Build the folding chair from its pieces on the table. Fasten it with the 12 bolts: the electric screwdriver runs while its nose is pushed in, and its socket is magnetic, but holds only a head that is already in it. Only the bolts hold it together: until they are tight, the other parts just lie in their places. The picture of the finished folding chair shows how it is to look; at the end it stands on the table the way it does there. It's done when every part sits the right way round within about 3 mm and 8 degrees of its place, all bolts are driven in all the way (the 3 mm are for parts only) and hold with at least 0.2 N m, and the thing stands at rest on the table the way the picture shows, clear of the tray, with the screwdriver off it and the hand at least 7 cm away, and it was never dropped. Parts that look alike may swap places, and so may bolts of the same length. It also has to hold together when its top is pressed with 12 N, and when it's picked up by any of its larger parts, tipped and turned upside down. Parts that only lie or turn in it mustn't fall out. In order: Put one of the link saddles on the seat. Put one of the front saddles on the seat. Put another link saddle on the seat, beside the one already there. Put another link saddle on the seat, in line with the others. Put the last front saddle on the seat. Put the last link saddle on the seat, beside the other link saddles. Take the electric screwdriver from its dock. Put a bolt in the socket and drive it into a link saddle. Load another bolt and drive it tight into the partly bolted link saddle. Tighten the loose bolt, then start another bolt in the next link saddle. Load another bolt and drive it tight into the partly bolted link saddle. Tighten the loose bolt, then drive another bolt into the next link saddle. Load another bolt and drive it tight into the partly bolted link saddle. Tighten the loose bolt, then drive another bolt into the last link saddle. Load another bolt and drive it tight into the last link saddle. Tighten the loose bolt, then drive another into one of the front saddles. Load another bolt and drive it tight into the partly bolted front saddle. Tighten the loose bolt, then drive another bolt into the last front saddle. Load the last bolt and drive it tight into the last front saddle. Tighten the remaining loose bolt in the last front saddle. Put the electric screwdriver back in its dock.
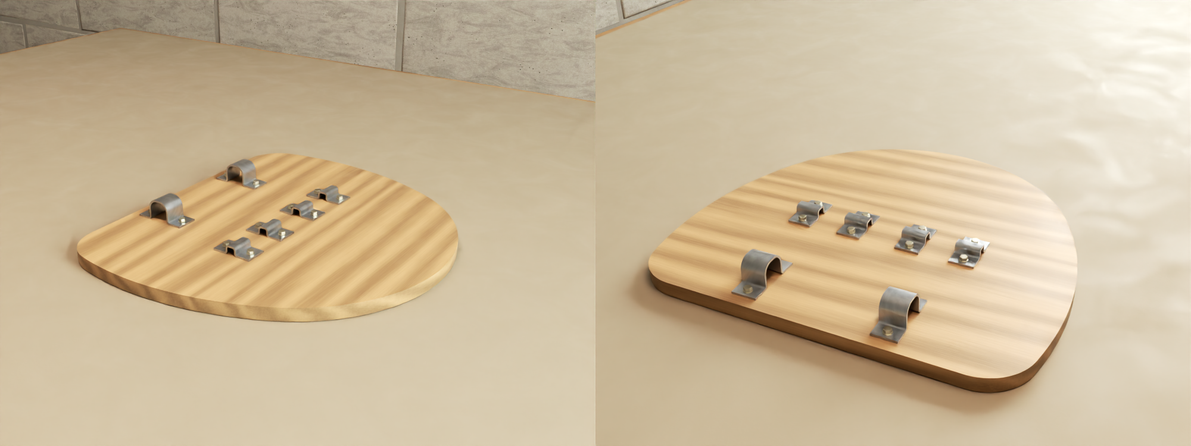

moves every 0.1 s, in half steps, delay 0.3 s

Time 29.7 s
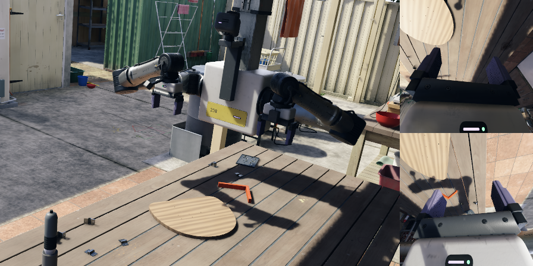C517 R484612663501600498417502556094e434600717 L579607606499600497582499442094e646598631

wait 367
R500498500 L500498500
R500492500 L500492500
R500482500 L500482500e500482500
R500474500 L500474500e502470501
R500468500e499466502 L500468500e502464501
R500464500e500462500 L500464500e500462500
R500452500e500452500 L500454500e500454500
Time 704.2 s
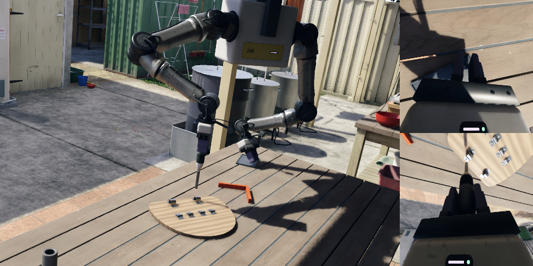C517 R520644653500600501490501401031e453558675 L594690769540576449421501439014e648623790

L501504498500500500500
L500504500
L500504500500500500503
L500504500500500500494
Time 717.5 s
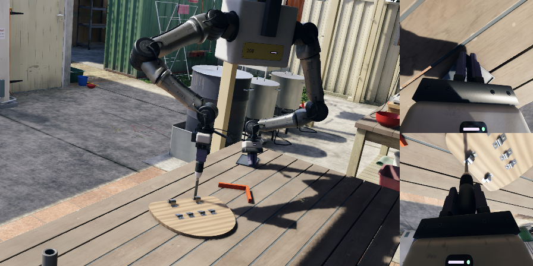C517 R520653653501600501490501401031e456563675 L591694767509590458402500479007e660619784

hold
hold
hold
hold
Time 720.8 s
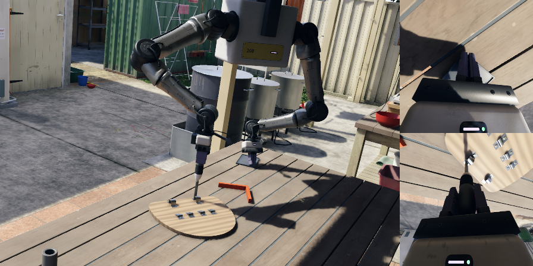C517 R520655653500600502490502401031e457564675 L591694768509591459402501479002e660619784

L500504500
hold
hold
hold
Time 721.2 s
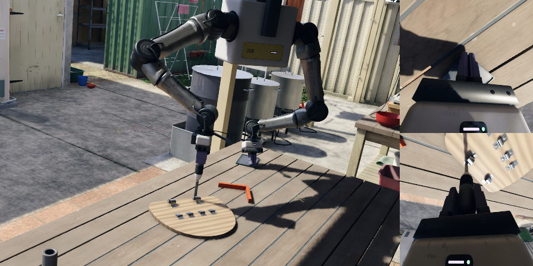C517 R520656653500600502490502401031e457564675 L591694768509590458402501479002e660619784

hold
hold
hold
hold
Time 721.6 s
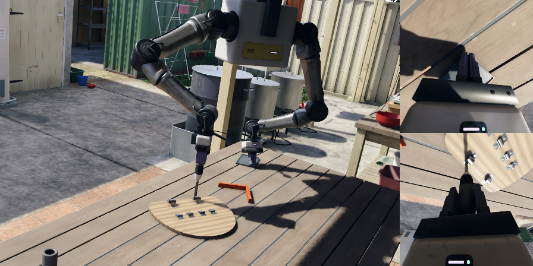C517 R520656653500600502490502401031e457564675 L591694768509590458402501479002e660619784

R498508499
hold
R499508502
hold
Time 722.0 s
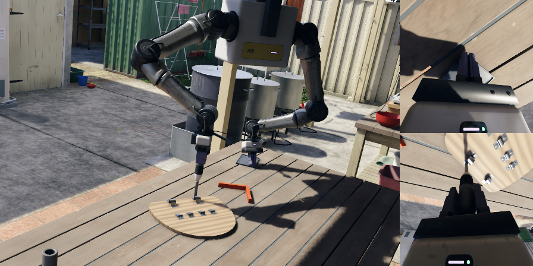C517 R520656653500600502490502401031e457564675 L591694768509590458402501479002e660619784

hold
R497508500
hold
hold
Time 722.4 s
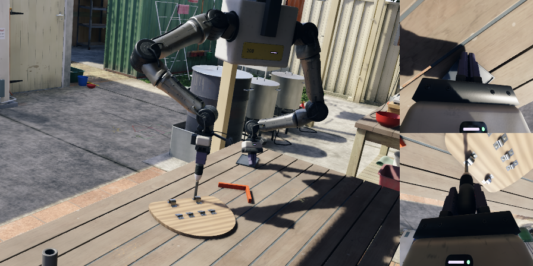C517 R520656653500600502490502401031e457565675 L591694768509590458402501479002e660619784

hold
hold
hold
hold
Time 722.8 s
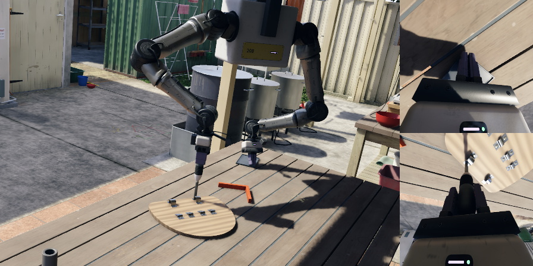C517 R520656653501600502490502401031e457565675 L591694768509590458402501479002e660619784

hold
hold
R500506500
hold
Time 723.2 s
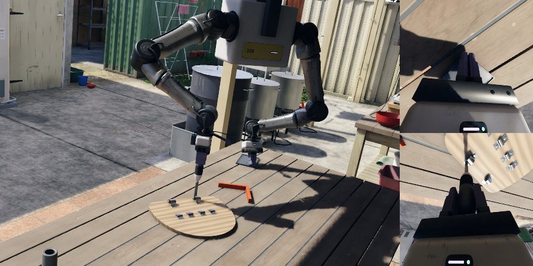C517 R520656653501600502491502400031e457565675 L591694768509590458402501479002e660619784

R500496500 L500502500
R500464500 L500500500
R501442498 L500494500
R507448488e493472492 L498484499
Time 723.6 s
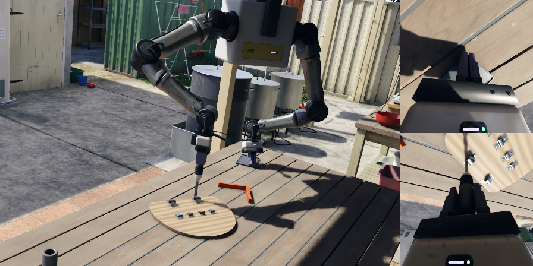C517 R520656653500600502490502401031e457564675 L591694768509590458402501479002e660619784

R513472477 L500476497
R518490466 L503474500
R518502466 L503476500
R515510474 L500480500
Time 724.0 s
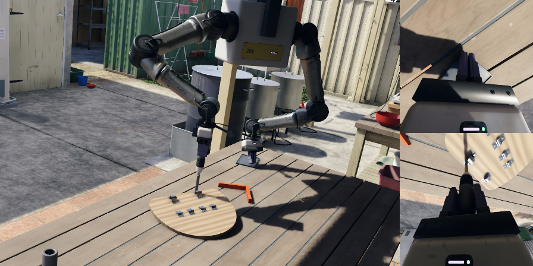C517 R521647651500600502490502401031e456560673 L591691767509590458402500479002e662619784

R509516484 L498486499
R505520494
R501520498
R498516499
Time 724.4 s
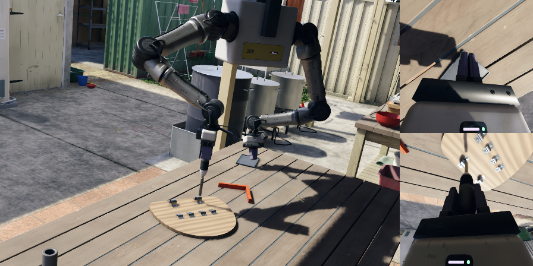C517 R525649645501600501490501401031e460562671 L591686767509590458402500479002e663618785

R498512499 L500500500
hold
hold
hold
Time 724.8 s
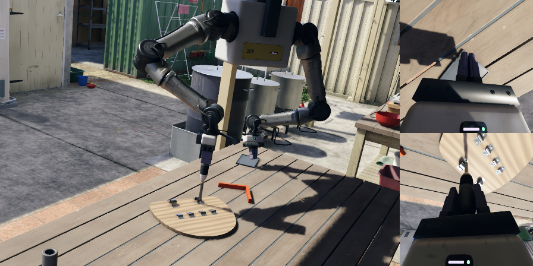C517 R524652645500600501490501401031e461564671 L591686768509590458402500479002e663618785

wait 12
R501494498
R501464498
R498432499
R498434499
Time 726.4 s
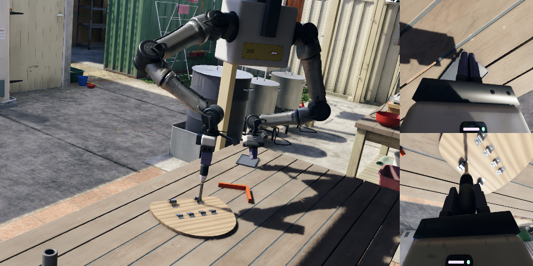C517 R525653645500600501490501401031e461564671 L591686768509590458402500479002e663618785

R500458500
R502488501
R502510501
R502530501
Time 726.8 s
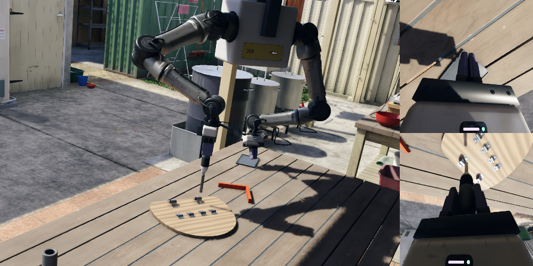C517 R524642645500600501490501401031e458559671 L591686767509590458402500479002e663618785

R504540501
R504542501
R503538500
R500526497
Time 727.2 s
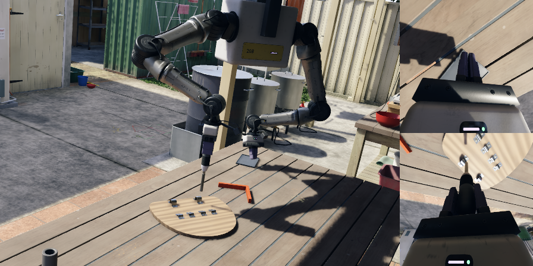C517 R525645645500600501490501401031e459562671 L591686768509590458402500479002e663618785

R501516498
R501508498
R500502500
hold
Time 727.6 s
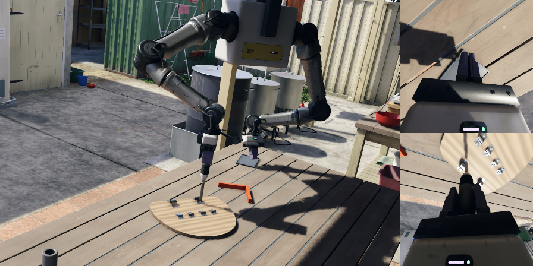C517 R525652645500600501490501401031e461565671 L591686768509590458402500479002e663618785

hold
hold
hold
hold
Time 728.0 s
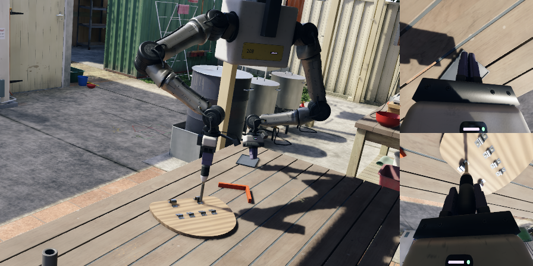C517 R525653645500600501490501401031e461566671 L591686768509590458402500479002e663618785

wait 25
R500500500
R500502500
R500504500
R500506500
R500506500
R500506500
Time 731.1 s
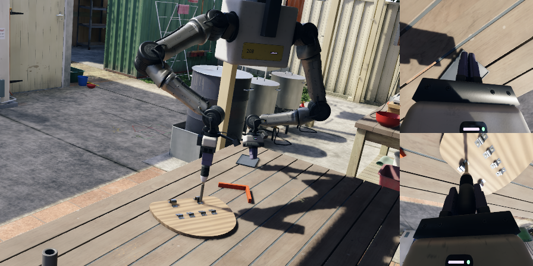C517 R526654645500600501490501401031e462566671 L591686768509590458402500479002e663618785

R500506500
R499508502
R500510503
hold
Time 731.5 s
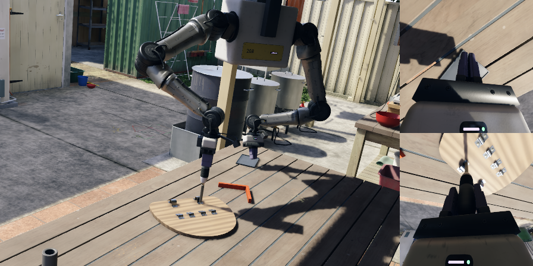C517 R525655645500600502490502401031e462566671 L591686768509590458402500479002e663618785

R500508503
hold
R499508502
hold
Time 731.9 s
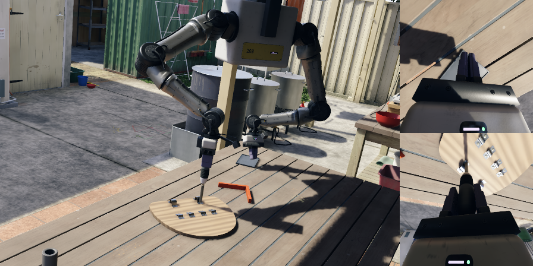C517 R526655645500600502490502401031e462567671 L591686767509590458402500479002e663618785

hold
hold
hold
R499508502
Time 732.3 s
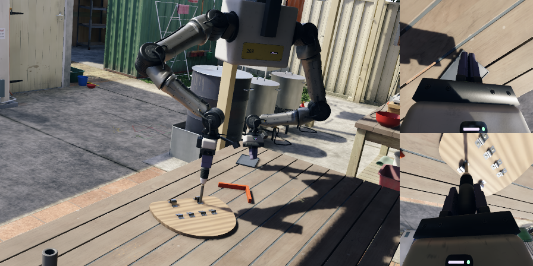C517 R525656645500600502490502401031e462567671 L591686767509590458402500479002e663618785

hold
hold
hold
hold
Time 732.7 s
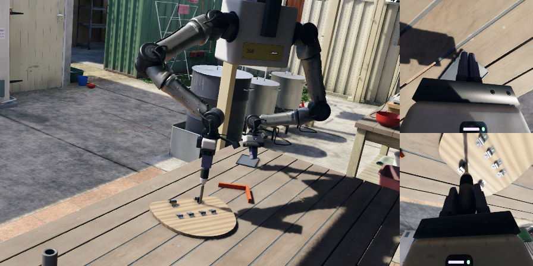C517 R525656645501600502490502401031e462567671 L591686767509590458402500479002e663618785

hold
R499508502
hold
hold
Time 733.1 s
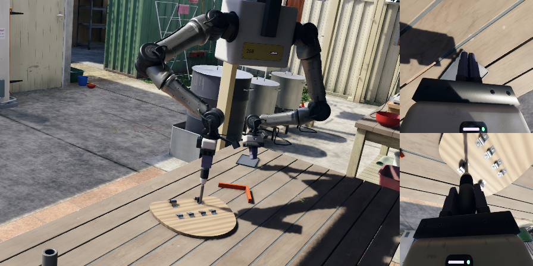C517 R525656645501600502490502401031e462567671 L591686767509590458402500479002e663618785

hold
hold
hold
hold
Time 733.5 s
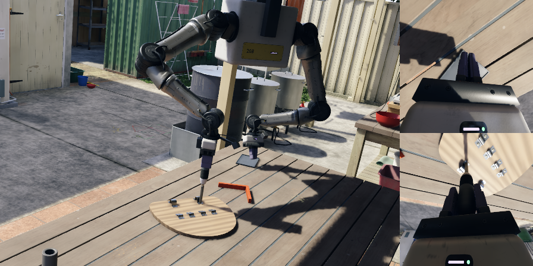C517 R525656645501600502490502401031e462567671 L591686767509590458402500479002e663618785

hold
hold
hold
R499502502
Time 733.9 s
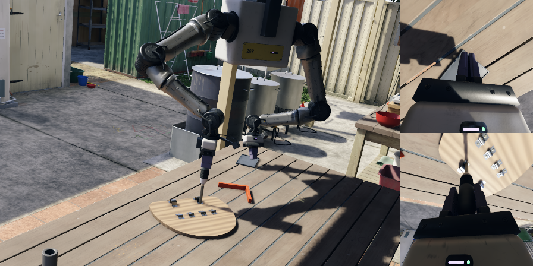C517 R525656645501600502490502401031e462567671 L591686768509590458402500479002e663618785

R500470503e492480497
R500440503
R498438499
R500458497
R501480498
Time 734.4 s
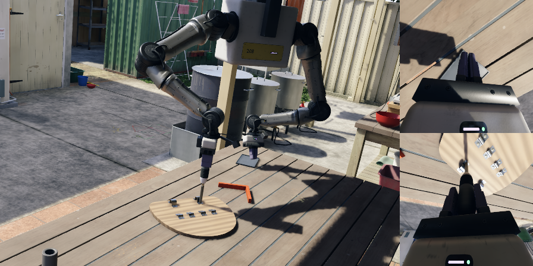C517 R526652646500600501490501401031e461563671 L591686768509590458402500479002e663618785

hold
hold
R498498499
hold
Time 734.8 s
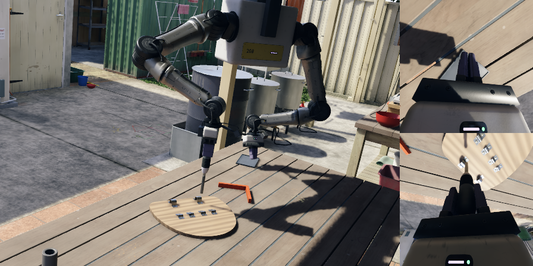C517 R525644645500600501490501401031e459561671 L591686768509590458402500479002e663618785

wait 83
R509496504500502500500 L502498491502498504500
R522492514500504500500 L503496480504496508500e513492483
R544486528500510500500 L509494459508492516500
R562480540500514500500 L512492439513486525500
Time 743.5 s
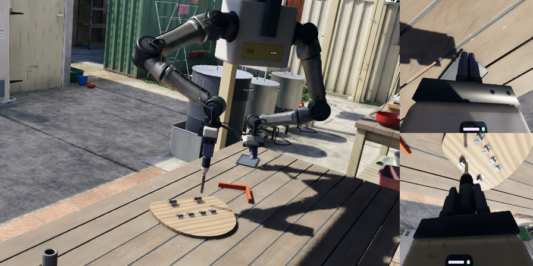C517 R525644645500600501490501401031e459561671 L591686768509591459402500479002e664618784

R576476548500516500500 L515488421520482533500
R585472553500518500500 L516488409524480538500
R589470555500520500500 L518486401527478541500
R592470558500520500500e569534472 L519484399530476540500
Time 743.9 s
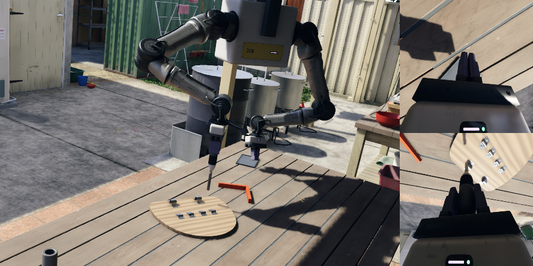C517 R536641652500600501482501402031e465565668 L593685757499594466405488471002e671614778

R592472558500520500500 L522484399532476537500
R593474556501520498500 L522484399533476536500
R590476556501520498500 L521482400537476534500
R589476558500518500500 L521478403538478532500
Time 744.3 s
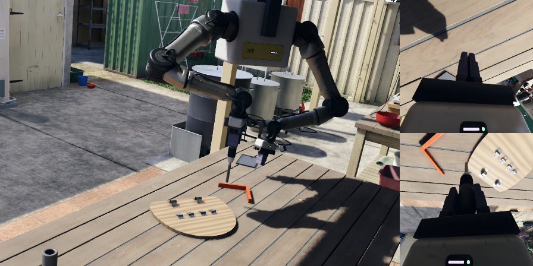C517 R555635665500600501468501405031e479573662 L598682736475596484418471451002e681606766

R589476555500518500500e599532490 L522478406538478529500e507464432
R590476554501518498500 L522480409539480528500e492480451
R589474555501518498500 L519482409542480524500
R587472557500520500500 L517480405545480524500
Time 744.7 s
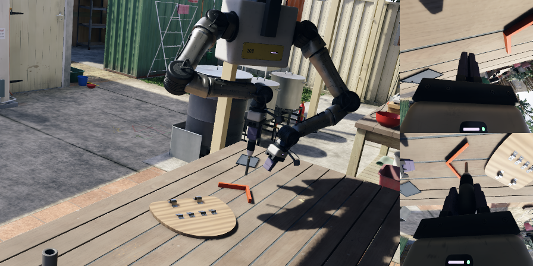C517 R574630677501600501454501411031e499581659 L603679715454589503435469430002e684597750

R585472553500520500500 L518478408543484523500
R580474551500518500500e600512511 L518478418538486519500
R564478544500514500500e584490502 L511484436532488514500
R547484531500510500500e561480496 L507490458523492510500
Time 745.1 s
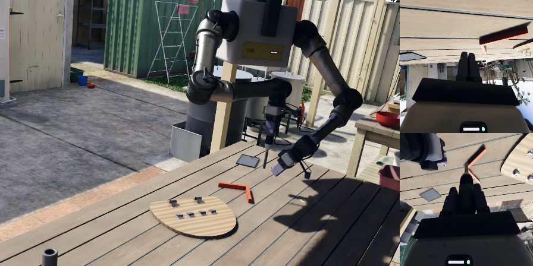C517 R593625689501600501442501419031e522586661 L608676695438575521451483414002e678597739

R528490516501506498500 L501494476511496506500
hold
hold
hold
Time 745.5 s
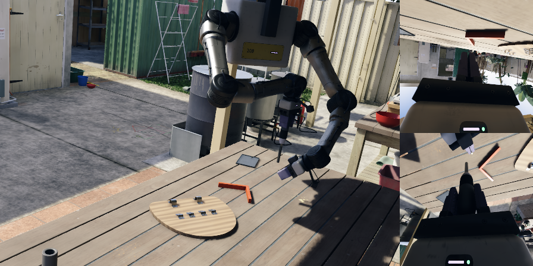C517 R606621697501600501434501425031e535584661 L610673683429564530459497409002e670597732

hold
L500500500502500501500
hold
L500500500
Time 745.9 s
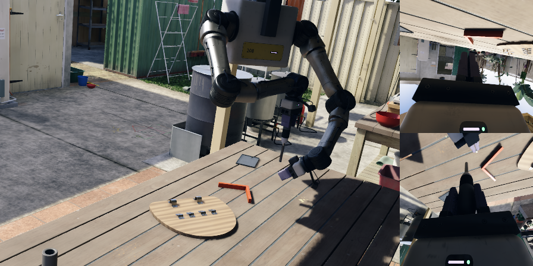C517 R607621697502600501434502425031e535584661 L610673683429563530459497409002e670597732

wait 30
R500500497499496502500
R499500492500490500500
R497502480500478500500
R494502468500466500500
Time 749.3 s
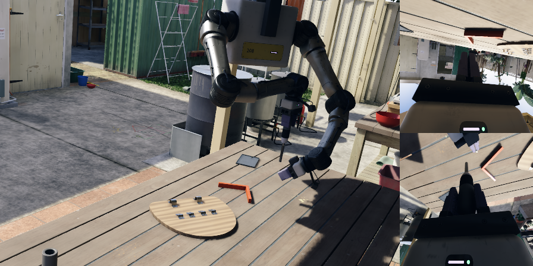C517 R607621697501600501434502425031e535584661 L610673683428563531459498409002e669597732

R494504462500458500500
R492508461500456500500
R493512467500462500500
R495514476500474500500
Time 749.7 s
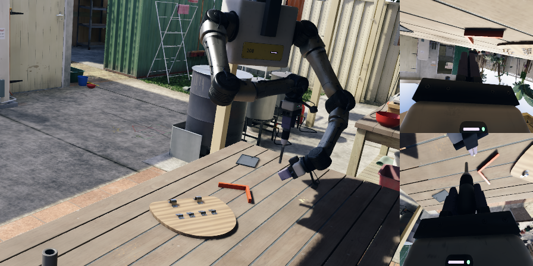C517 R606622692501600501450502413031e533581658 L610673683428563531459498409002e669597732

R498512486500484500500
R502506494 L501498498
R501502498
hold
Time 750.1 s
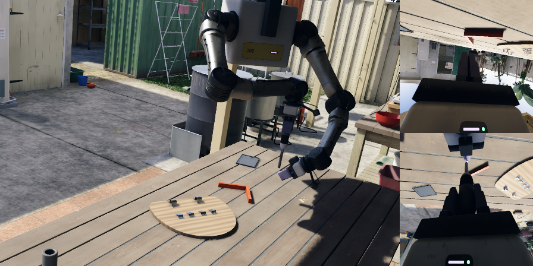C517 R604625686501600502472502404031e530578656 L610673683428563531459498409002e669597732

L500500500
R500500500
hold
hold
hold
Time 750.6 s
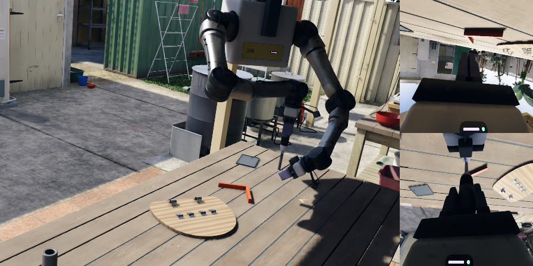C517 R604626685501600502474502403031e530579656 L610673683428563531459498409002e669597732

R502500501
R502502501
hold
R498500499
R500500497 L500500500
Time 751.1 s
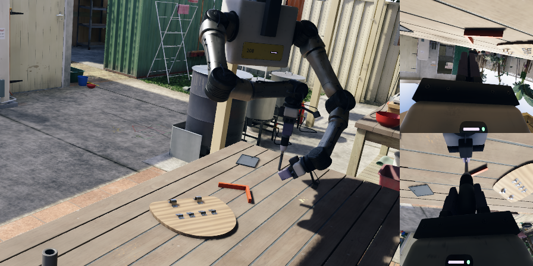C517 R605626685500600502474502403031e530579657 L610673683428563531459498409002e670597732

hold
hold
R502500501
hold
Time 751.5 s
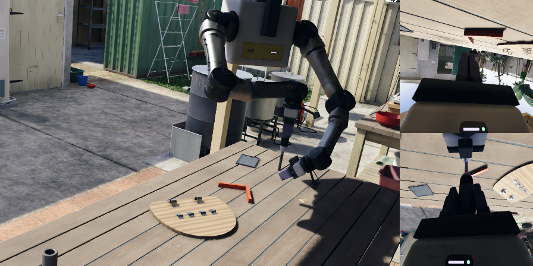C517 R605627685501600502474502403031e530579657 L610673683428563531459498409002e670597732

R500500500498484499500
R500498500500460500500
R498498499500476500500
R500498500500520500500e500502500
